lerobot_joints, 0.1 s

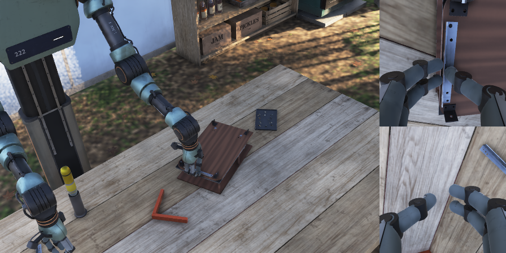R joints 36 3 52 2 -87 158, 596 -264 933, 0 0 -100, -94 -35 0, 16, tips 0 -17 146, 12 16 146, -12 16 146. L joints 29 2 46 -6 -78 -69, 539 295 849, -5 14 -99, -35 92 15, 1, tips 0 11 145, 12 -8 146, -12 -7 146. Torso joints 907. Base. Camera 1497 -384 2012, -64 45 -63, 62 78 -8
{"right_j1.pos": 35.5, "right_j2.pos": 2.9, "right_j3.pos": 51.8, "right_j4.pos": 2.3, "right_j5.pos": -87.3, "right_j6.pos": 157.6, "right_grip.pos": 12, "right_thumb_x.pos": 0.0, "right_thumb_y.pos": -16.9, "right_thumb_z.pos": 145.8, "right_index_x.pos": 11.5, "right_index_y.pos": 15.9, "right_index_z.pos": 146.4, "right_middle_x.pos": -11.5, "right_middle_y.pos": 16.0, "right_middle_z.pos": 146.4, "left_j1.pos": 29.1, "left_j2.pos": 2.5, "left_j3.pos": 46.1, "left_j4.pos": -6.2, "left_j5.pos": -78.3, "left_j6.pos": -68.9, "left_grip.pos": 1, "left_thumb_x.pos": 0.0, "left_thumb_y.pos": 10.8, "left_thumb_z.pos": 145.3, "left_index_x.pos": 11.5, "left_index_y.pos": -7.7, "left_index_z.pos": 145.8, "left_middle_x.pos": -11.5, "left_middle_y.pos": -7.5, "left_middle_z.pos": 145.9, "t1.pos": 907.3, "forward.pos": 0.0, "left.pos": 0.0, "turn_left.pos": 0.0}

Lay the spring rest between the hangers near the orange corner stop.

{"right_j1.pos": 35.5, "right_j2.pos": 2.9, "right_j3.pos": 51.9, "right_j4.pos": 2.3, "right_j5.pos": -87.4, "right_j6.pos": 157.6, "right_grip.pos": 13, "right_thumb_x.pos": 0.0, "right_thumb_y.pos": -17.0, "right_thumb_z.pos": 146.0, "right_index_x.pos": 11.5, "right_index_y.pos": 15.8, "right_index_z.pos": 146.1, "right_middle_x.pos": -11.5, "right_middle_y.pos": 15.9, "right_middle_z.pos": 146.1, "left_j1.pos": 28.9, "left_j2.pos": 2.6, "left_j3.pos": 46.3, "left_j4.pos": -6.1, "left_j5.pos": -78.2, "left_j6.pos": -68.9, "left_grip.pos": 11, "left_thumb_x.pos": 0.0, "left_thumb_y.pos": 17.8, "left_thumb_z.pos": 145.3, "left_index_x.pos": 11.5, "left_index_y.pos": -14.7, "left_index_z.pos": 145.8, "left_middle_x.pos": -11.5, "left_middle_y.pos": -15.5, "left_middle_z.pos": 145.9, "t1.pos": 907.3, "forward.pos": 0.0, "left.pos": 0.3, "turn_left.pos": 0.0}
